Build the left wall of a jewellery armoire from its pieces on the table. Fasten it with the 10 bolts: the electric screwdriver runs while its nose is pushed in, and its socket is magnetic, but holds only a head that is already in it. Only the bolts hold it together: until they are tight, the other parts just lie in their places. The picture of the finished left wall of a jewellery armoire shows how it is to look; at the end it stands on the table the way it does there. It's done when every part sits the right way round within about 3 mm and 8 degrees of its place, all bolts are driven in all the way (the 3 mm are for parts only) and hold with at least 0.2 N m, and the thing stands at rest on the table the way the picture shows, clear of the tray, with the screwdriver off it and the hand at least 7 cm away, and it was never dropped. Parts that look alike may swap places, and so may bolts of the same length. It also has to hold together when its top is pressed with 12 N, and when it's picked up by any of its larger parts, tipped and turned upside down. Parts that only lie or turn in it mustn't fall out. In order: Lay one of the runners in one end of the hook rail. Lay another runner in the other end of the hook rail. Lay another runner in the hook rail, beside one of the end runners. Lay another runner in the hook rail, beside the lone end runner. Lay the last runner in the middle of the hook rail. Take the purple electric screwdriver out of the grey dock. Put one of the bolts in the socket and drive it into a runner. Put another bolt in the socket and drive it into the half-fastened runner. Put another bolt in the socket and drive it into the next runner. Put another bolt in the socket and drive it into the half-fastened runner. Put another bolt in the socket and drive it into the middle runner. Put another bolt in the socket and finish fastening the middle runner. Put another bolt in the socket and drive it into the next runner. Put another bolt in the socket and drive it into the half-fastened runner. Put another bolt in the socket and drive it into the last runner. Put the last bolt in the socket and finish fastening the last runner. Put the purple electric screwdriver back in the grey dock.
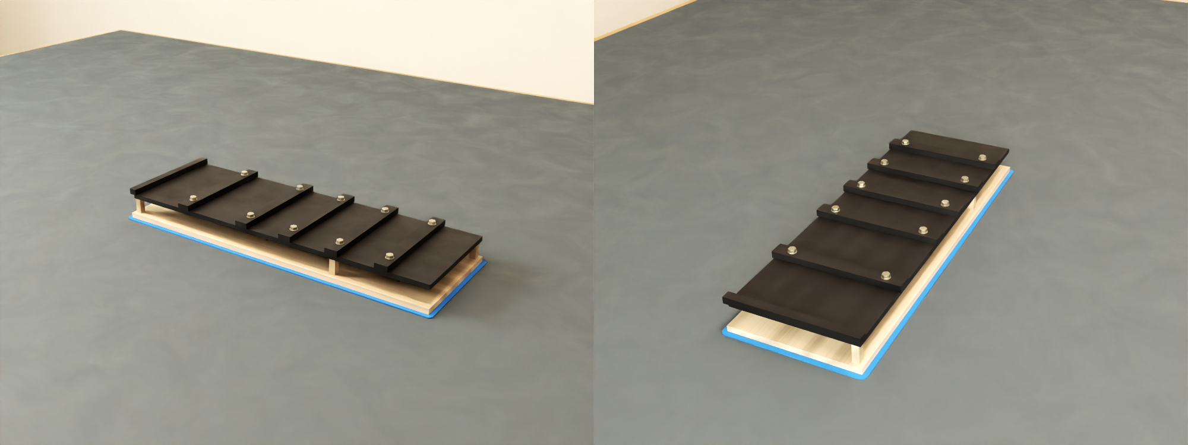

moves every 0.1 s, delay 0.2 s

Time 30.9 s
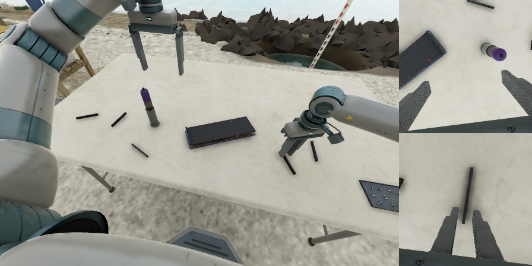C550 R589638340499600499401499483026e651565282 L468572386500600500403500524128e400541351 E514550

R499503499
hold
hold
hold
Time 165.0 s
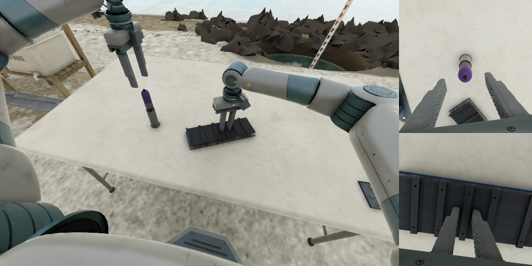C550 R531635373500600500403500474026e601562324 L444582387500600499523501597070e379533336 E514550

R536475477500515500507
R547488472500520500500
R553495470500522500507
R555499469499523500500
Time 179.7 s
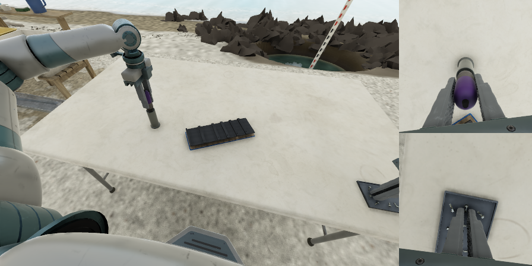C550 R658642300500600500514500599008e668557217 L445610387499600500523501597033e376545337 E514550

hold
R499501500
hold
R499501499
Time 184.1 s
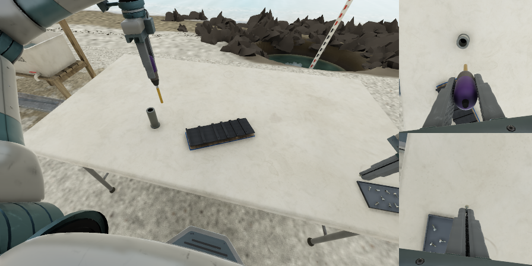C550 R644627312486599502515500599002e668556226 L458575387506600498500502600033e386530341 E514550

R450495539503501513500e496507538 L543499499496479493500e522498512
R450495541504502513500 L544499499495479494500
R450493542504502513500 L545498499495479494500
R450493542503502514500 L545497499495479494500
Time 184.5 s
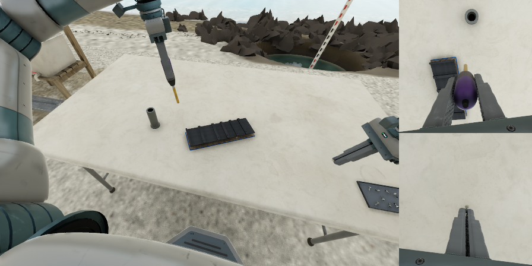C550 R624626327469595506516500599002e667560239 L475576387515599496472508595033e394530346 E514550

R451493541503501514500 L545497500495480494500
R451494541503501514500 L544497500494480494500e526498510
R450494540504501514500e487512538 L543498501493480494500
R450495539503502514500 L542498500493479495500
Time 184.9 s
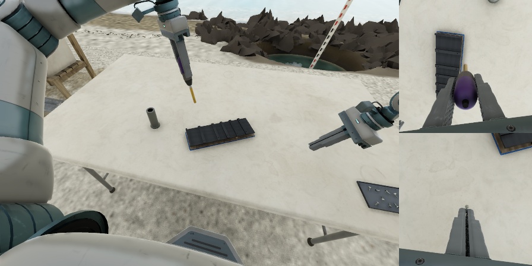C550 R607624342454588509518499598002e664563252 L491576388522597494450517585033e402529350 E514550

R451493538503502513500 L541498500493479495500
R451493538503502513500 L542499499492480495500
R450492538503501513500 L543499499492480494500
R451492539503501514500 L543499499491481494500e527501508
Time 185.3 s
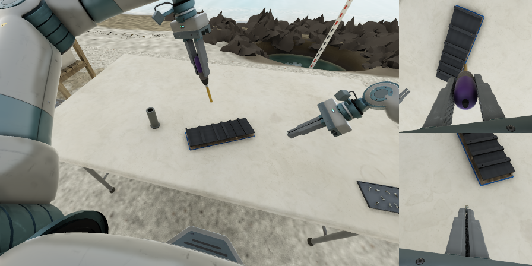C550 R590622356440579512520500598002e659567265 L506575388530595492431527568033e411528353 E514550

R453493540503501514500 L543498499491480495500
R457494537503501513500 L542498499491481495500
R461497534503502511500 L542499499491481496500
R467498528502502509500 L541504499491482496500
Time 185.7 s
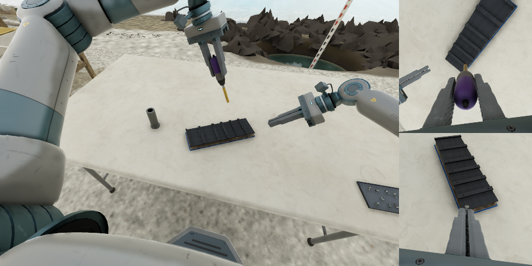C550 R575621368430570514520500598002e652574277 L520576388537592490421537549033e420529355 E514550

R472498523502501508500 L540509499492484496500
R480498516 L534515498494489497500
R486498511501500504500 L526518498497494498500e519511504
R492498505501501502500 L516516497
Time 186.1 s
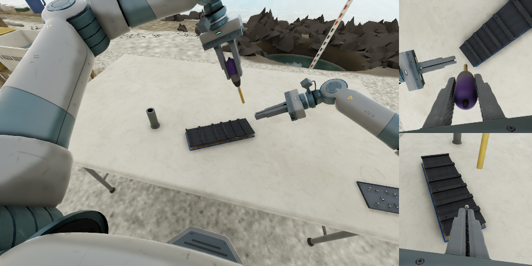C550 R563620378422560517522501598002e644579286 L534578388543590489414544526033e430530357 E514550

L509512497500499499500
hold
L500501498
L499499499
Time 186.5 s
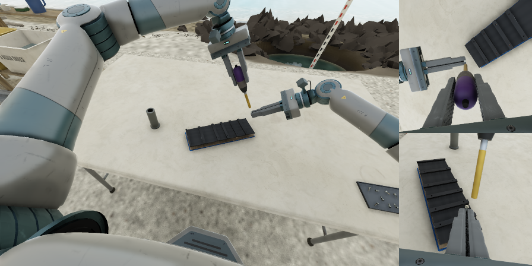C550 R560620381420557518522501598002e642581288 L542584388545589489414546520033e435533358 E514550

hold
hold
hold
hold
hold
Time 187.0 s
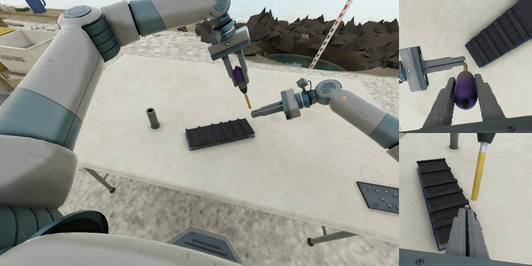C550 R560620381420557518522500597002e642581288 L542585388545588489414547520033e435534359 E514550

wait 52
R499499499500500500505
R499497502
R498495505
R497493508
R496493507
R496493505
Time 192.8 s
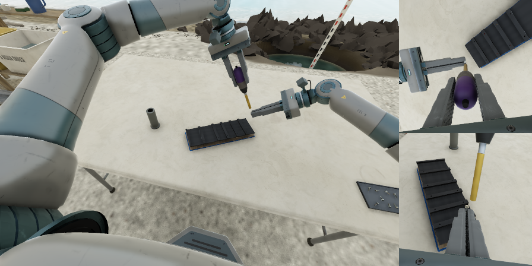C550 R559620382420557518522501597002e642581289 L542585388545588489414547520033e435534359 E514550

R497494502
R498495501
hold
hold
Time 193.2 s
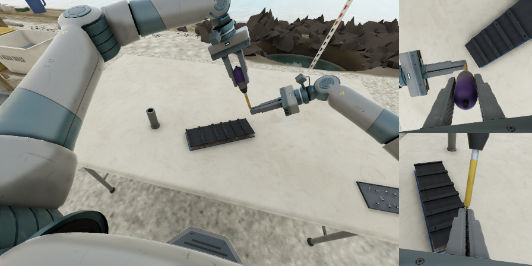C550 R559618384420557518522501598002e640580291 L542585388545588489414547520033e435534359 E514550

R497498498
hold
R498498497
R499497498
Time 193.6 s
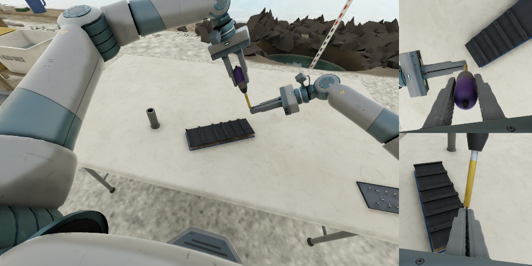C550 R558618385420557518522501597002e640580291 L542585388545589489414547520033e435534359 E514550

R500496499
R500496501
R499496502
R497496501
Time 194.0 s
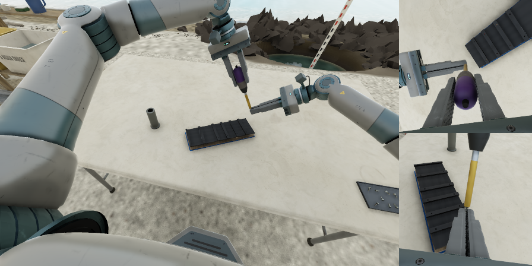C550 R558618384420557518522501597002e640580291 L542585388545588489414547520033e435534359 E514550

R496495500
R495493499
R495492499
R495492499501500500505
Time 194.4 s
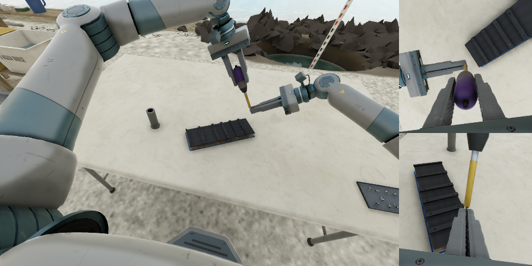C550 R558617385420558518522501598002e640580292 L542584388545588489414547520033e435534359 E514550

R495492500
R495493500
hold
hold
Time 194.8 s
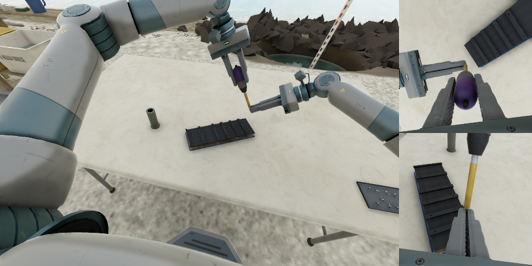C550 R557616385421558518522500597003e640579292 L542584388545589489414546520033e435533359 E514550

hold
R498497499
R500499499500499501500
R501501499
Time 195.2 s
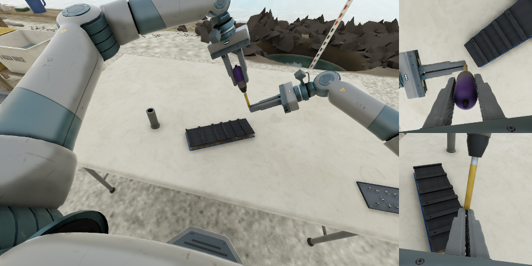C550 R557615385421558518523500597003e640578292 L542584388545589489413546520033e435533359 E514550

R500501499
R499500499
hold
hold
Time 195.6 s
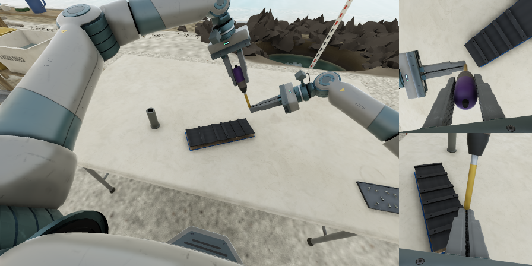C550 R558616385420558518522500598002e640579292 L542585388545589489414546520033e435533359 E514550

hold
R499499499
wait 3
R498499499500500501515
R498499499500500501509
hold
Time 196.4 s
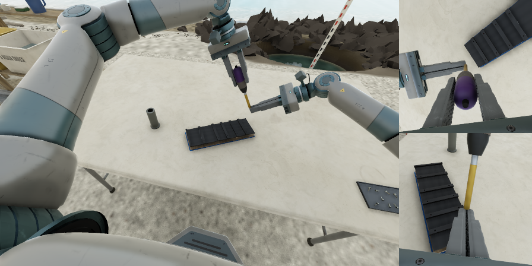C550 R558616385420558517522500598002e640579292 L542585388545589489414546520033e435534359 E514550

hold
L498496499
L496492500
R501499499 L492488501
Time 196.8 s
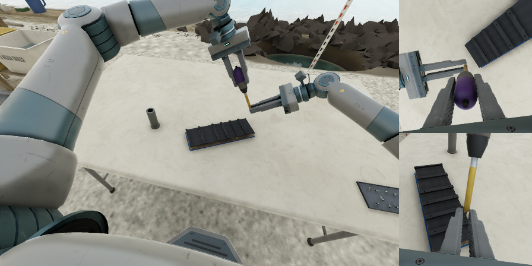C550 R557616385420557517521501598011e640580292 L542585388545588489414547520033e435534359 E514550

R505495498 L483482500500500502500
R512490496500501499504 L473482497501500505500
R525485490499501498500e513487491 L460490490503500511500
R537483482496502497500 L449502483504500516500e479480492
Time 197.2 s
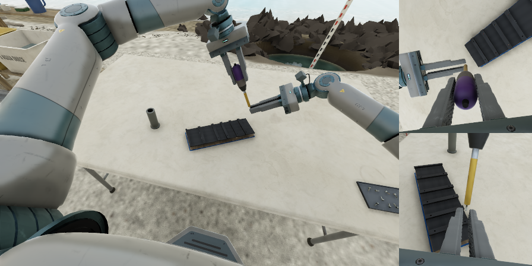C550 R558616385420557517522501598011e640579292 L541583388545588489414547520033e433533358 E514550

R546488474492505495500 L444509479505500519500
R549494467488508493500 L443511479505500520500
R549503462486510491500 L444513481505500520500
R549508460485511491505 L446515483504500520500
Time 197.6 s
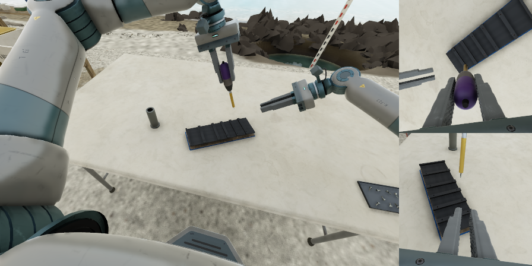C550 R567611381421559518524503597015e646573286 L527580385533594492408534521033e426525355 E514550

R549511460485511490500 L454520486503500517500e491493496
R550513461485512490507 L463526488502500513500
R549512461486512489500 L476529491501500508500
R549511461486513489503 L487528494
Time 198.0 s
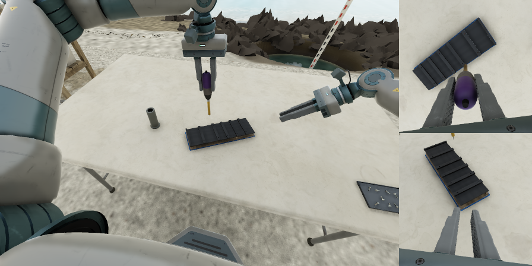C550 R587613367431571516538516591020e655567274 L507587378508600499403508522033e420521353 E514550

R548510461487513489500 L495522497500500502500
R548510462487513489500 L499515499
R548508462488514489500
R549508462488514489505 L500502499
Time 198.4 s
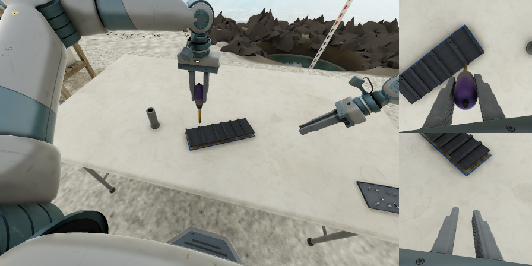C550 R602617356442580513552524582025e661563261 L501596376500600500403501523033e418524354 E514550

R551507461489515489500
R552507460489515489503
R552507460490515488500
R551507461491516488500e505491471
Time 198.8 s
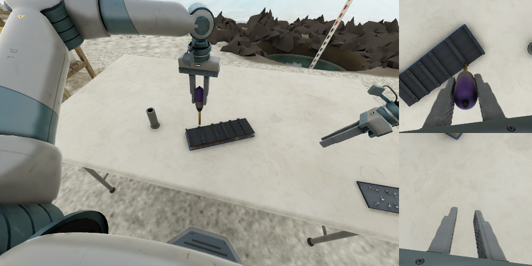C550 R622621341456590510570527566030e665559250 L501599376500600500403500522033e419525354 E514550

R550507460492516488500
R550507459492516488505
R551508459492516487500
R552507461493517487500
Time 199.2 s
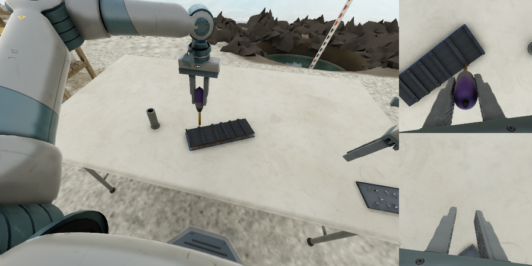C550 R640625328471595507585523548033e667557238 L501600376500600500403500522033e419526354 E514550

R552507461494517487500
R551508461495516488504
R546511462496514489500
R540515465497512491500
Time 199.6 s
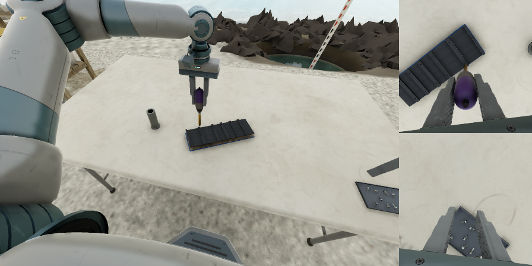C550 R659628314486599503595512528038e668556227 L501600376500600500403500522033e419526355 E514550

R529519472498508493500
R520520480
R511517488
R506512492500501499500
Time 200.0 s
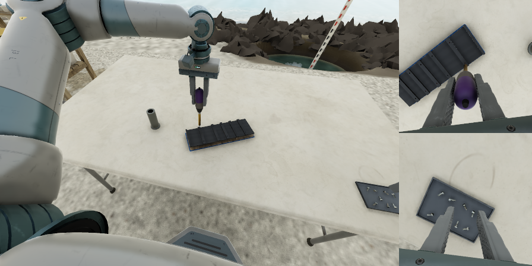C550 R674634302497600500599503513042e668555218 L501600376500600500403500522033e418526355 E514550

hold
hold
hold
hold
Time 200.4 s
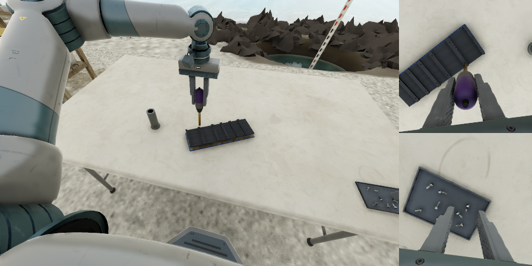C550 R677639299499600500599501511042e667556216 L501600376500600500403500522033e418526355 E514550

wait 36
R499499501500500500469
R499501504500501500500 L499500498
R499502507500503500500 L500501496
R499502508500504500500 L500503496
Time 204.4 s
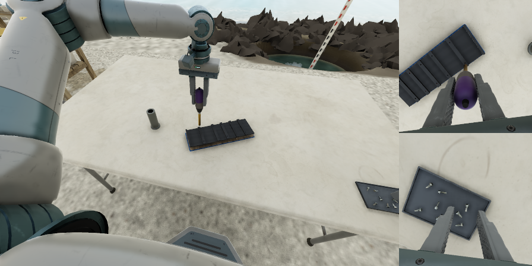C550 R677639299499600500599501511029e667556216 L501600376500600500403500522033e419526355 E514550

R499502507 L500503496
R499503504 L499503498
R499504501500501499500 L498502498
R499505499 L498502499
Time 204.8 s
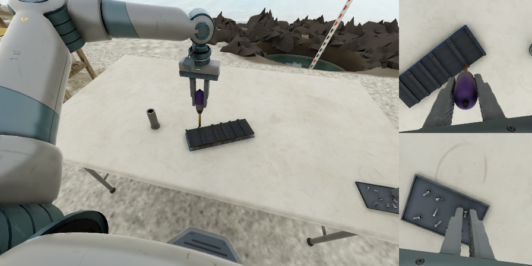C550 R677640302499600499600501507011e667557218 L501602375500600500403500522033e419526355 E514550

R499506499 L498502499
R499506499 L499503499
R499505499 L499505499
R499503499 L499505498
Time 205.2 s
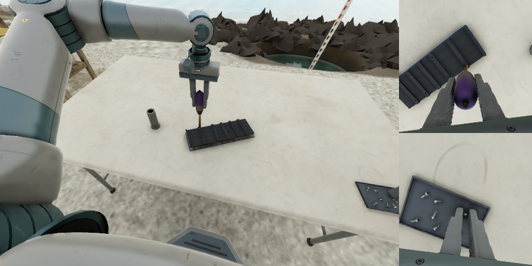C550 R677642302500600499600500507011e668557219 L501602375500600500403500522033e418527355 E514550

R499502500 L499505498
hold
R499500500500500500489 L499504498
L499504499
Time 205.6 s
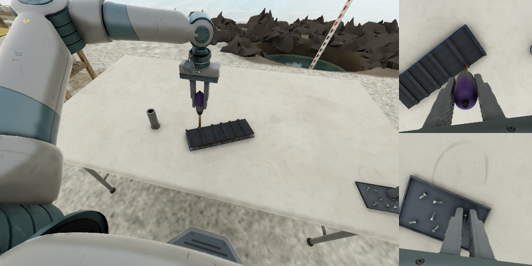C550 R677644302500600499600500507011e668558220 L501603375500600501403500522033e419527355 E514550

L499504500
L498504502
R500499500 L497504502
R503498501 L495503501
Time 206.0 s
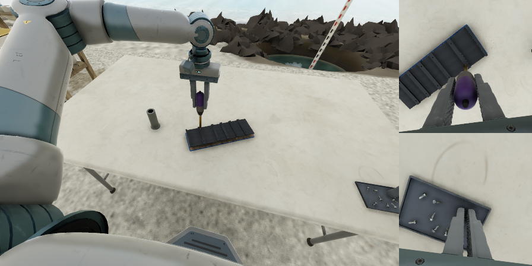C550 R677644302500600499600500506007e668558220 L501603375501600500403501522033e418528356 E514550

R506497502
R507498502 L495503500
R505498501 L497502498
R503499500
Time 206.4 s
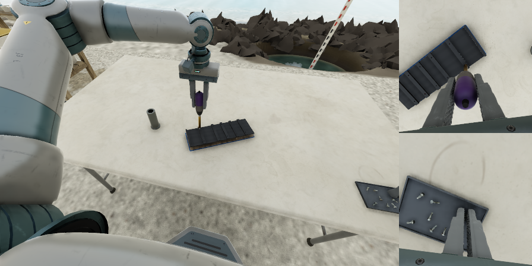C550 R679644303499600499600501506007e668558221 L501604376500600499403500523033e418528355 E514550

R500499500501500500514 L499500497
R500499500500500500505 L499501499
L500501500
R499498499
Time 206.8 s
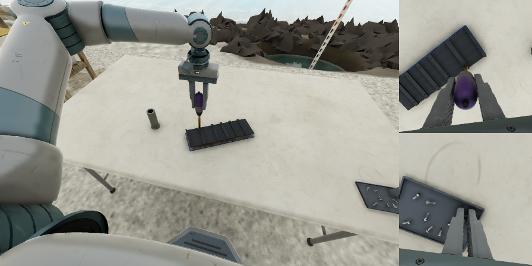C550 R680644303499600500600501506020e668558221 L501604375500600500403500522033e418528355 E514550

R499498498
R499498494
R500497491
R500497489
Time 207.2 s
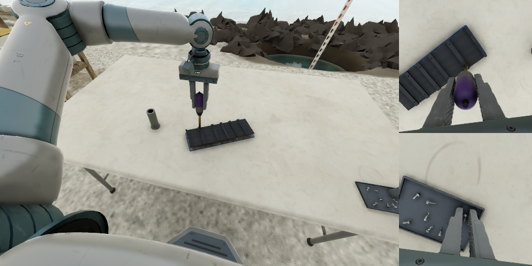C550 R680644303499600499600501506012e668558221 L501604375500600499403500522033e418528355 E514550

R500497491
R500499494
R499501498
hold
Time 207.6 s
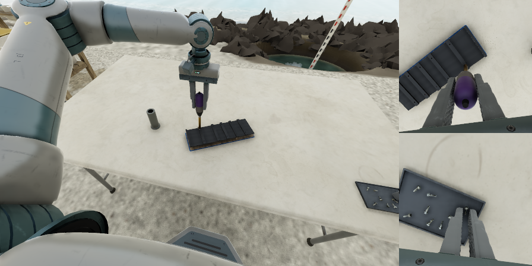C550 R680644300499600499600501506012e667557218 L501604375500600499403500523033e418528355 E514550

hold
hold
R499498499500500499489
hold
hold
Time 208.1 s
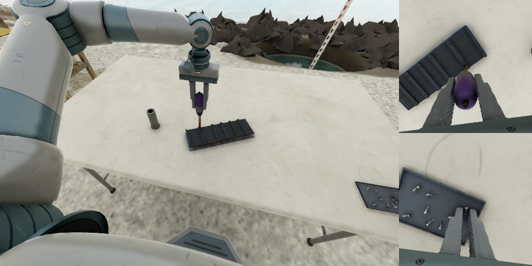C550 R680644300499600499600501506012e667557218 L501604375500600499403500522033e418528355 E514550

hold
hold
hold
hold
hold
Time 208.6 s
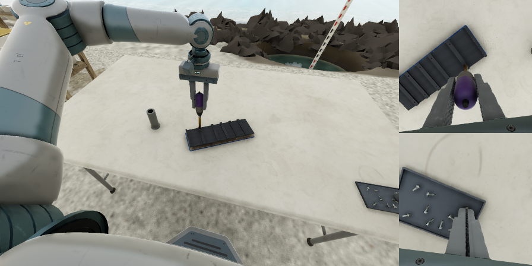C550 R680644299500600499600500506002e667557218 L501604375500600499403500523033e418528355 E514550

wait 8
R499494499 L499500499
R499487499 L500500499
R495475501501499501500 L501501499
R490464505501497502500 L501503499
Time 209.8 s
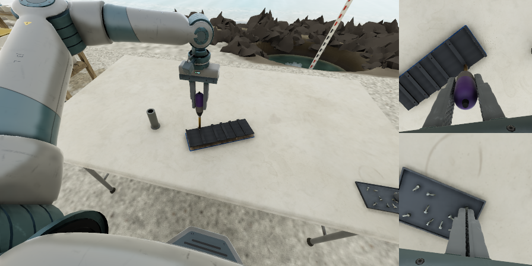C550 R680644299500600499600500506002e667557218 L501604375500600499403500522033e418528355 E514550

R477462514501493505500 L500505499
R465467523502490507500 L499505499
R454479531503487510500 L499505500
R450488535504485511500
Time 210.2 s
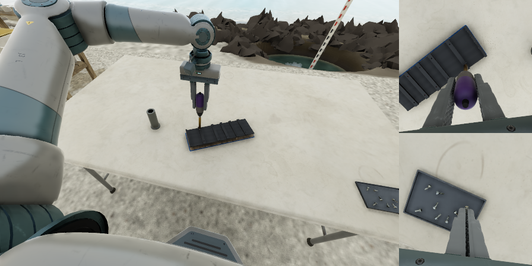C550 R677634301498600500600502510002e667556217 L501605375499600500403499522033e419528356 E514550

R449494536504485511500
R448495535505485511500e500504531
R447495536506485511500
R447494536507485511500 L499503499
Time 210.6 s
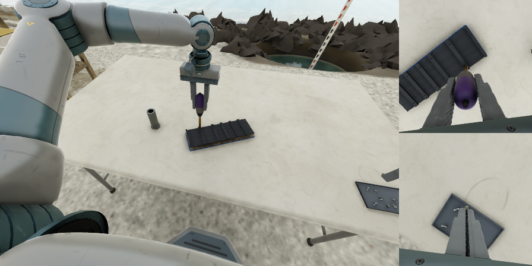C550 R661628313486599503596513527002e668557225 L501605375499600499403499522033e419529356 E514550

R447494536507485511500
R447494536507485511500 L500504499
R447495536508485511500
R448497535509485510500
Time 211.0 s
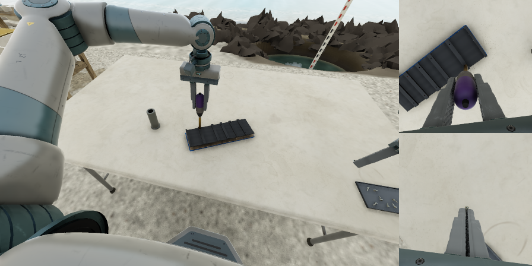C550 R643627325472596506587522545002e667559236 L501605375499600500403499522033e419529356 E514550

R448497534510486510500
R448497533510486510500e492510531
R447496532510487510500
R448495534511487510500
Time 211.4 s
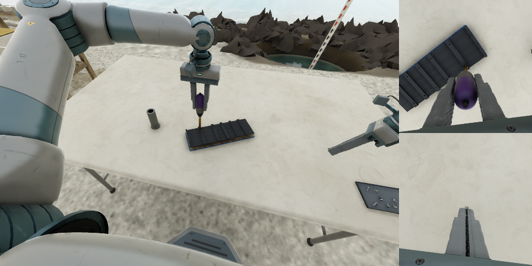C550 R627626336461592508575527560002e665562247 L501605375499600500403499522033e419529356 E514550

R449495534511487510500 L499501499
R449495535512487510500 L499498499
R449495534512488509500 L499497499
R449496534513488509500e484515534
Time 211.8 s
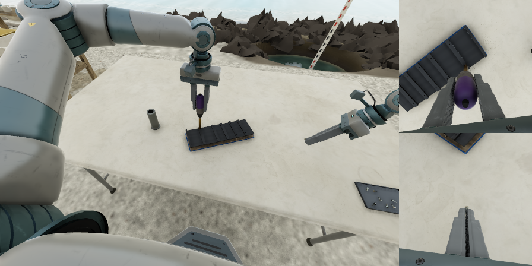C550 R609626347448585511561527574002e662567258 L501606375499600500403499522033e419529356 E514550

R450496533513488509500
R451496534513489509500
R451496535513489509500
R451495535514490509500
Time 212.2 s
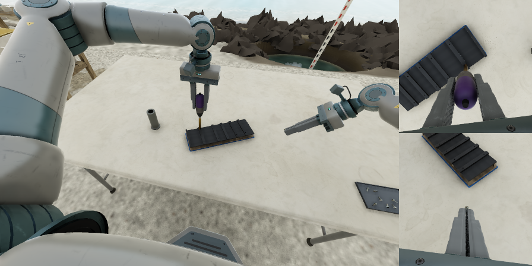C550 R590624361436575514544521587002e657572269 L501605375499600500403499522033e419529355 E514550

R453495534513491508500
R456495530513492507500
R463496524511494506500
R470496519509495505500
